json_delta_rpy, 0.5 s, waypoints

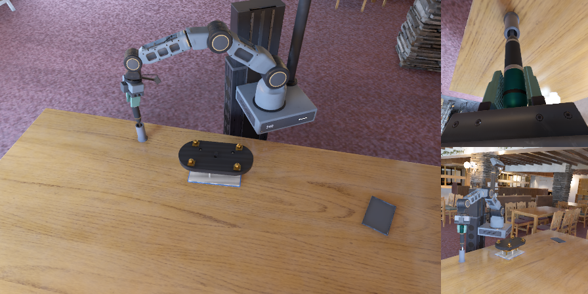R -7 -615 227, 6 -19 -98, 96 26 0, 30. Base. Camera 1112 -624 1088, -64 23 -73, 33 94 1

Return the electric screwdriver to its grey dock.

{"arm": {"position": {"x": -0.2, "y": 0.4, "z": -10.8}, "grip": 0.00}}
